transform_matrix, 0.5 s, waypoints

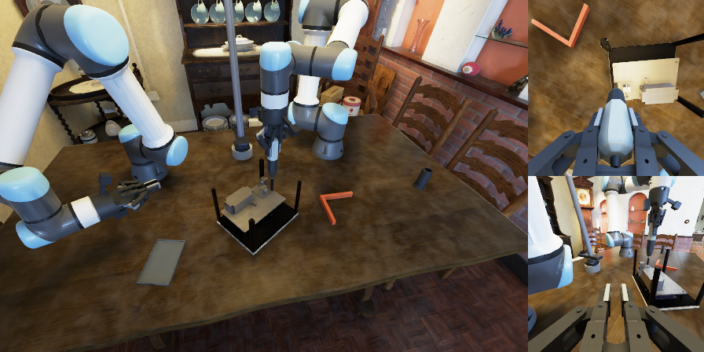R 371 -323 947, -50 86 -8, 87 50 0, 13. L 341 69 1015, -1 1 -100, 50 -87 -1, 32. Camera 957 -89 1446, -74 15 -66, 20 98 0
right matrix: -0.037 0.865 -0.500 0.371 0.068 0.502 0.862 -0.323 0.997 -0.003 -0.077 0.947; gripper: 0.013
left matrix: 0.867 0.498 -0.007 0.341 0.498 -0.867 0.006 0.069 -0.004 -0.008 -1.000 1.015; gripper: 0.032

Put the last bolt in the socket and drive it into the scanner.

right matrix: -0.035 0.865 -0.500 0.371 0.067 0.502 0.862 -0.323 0.997 -0.004 -0.075 0.947
left matrix: 0.867 0.498 -0.007 0.341 0.498 -0.867 0.004 0.069 -0.004 -0.007 -1.000 1.011; gripper: 0.023
